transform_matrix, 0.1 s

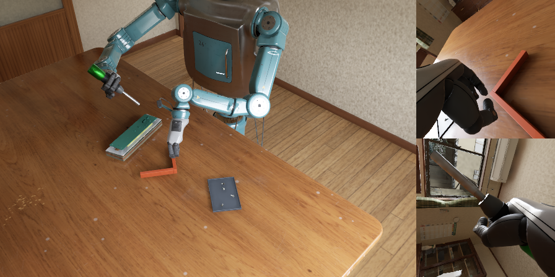R 675 -53 282, 88 41 -23, -16 72 67, 0, tips 35 64 103, 20 38 67, 5 37 67. L 568 157 58, 1 0 -100, -85 -53 -1, 2, tips 18 -34 106, 18 -59 108, 6 -43 74. Base. Camera 1345 928 1044, -60 -48 -64, -62 79 -1
right matrix: -0.442 -0.162 0.882 0.675 0.555 0.724 0.411 -0.053 -0.705 0.671 -0.230 0.282; gripper: 0.000; thumb: 0.035 0.064 0.103; index: 0.020 0.038 0.067; middle: 0.005 0.037 0.067
left matrix: 0.525 -0.851 0.014 0.568 -0.851 -0.525 -0.005 0.157 0.011 -0.010 -1.000 0.058; gripper: 0.002; thumb: 0.018 -0.034 0.106; index: 0.018 -0.059 0.108; middle: 0.006 -0.043 0.074
base: 0.000 0.000 0.000

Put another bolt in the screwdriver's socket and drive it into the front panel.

right matrix: -0.475 -0.162 0.865 0.680 0.603 0.656 0.454 -0.038 -0.640 0.738 -0.214 0.306; thumb: 0.034 0.065 0.102; index: 0.021 0.047 0.057; middle: 0.006 0.045 0.059
left matrix: 0.709 -0.704 0.033 0.577 -0.705 -0.709 0.005 0.211 0.020 -0.027 -0.999 0.053; thumb: 0.018 -0.035 0.106; index: 0.018 -0.060 0.108
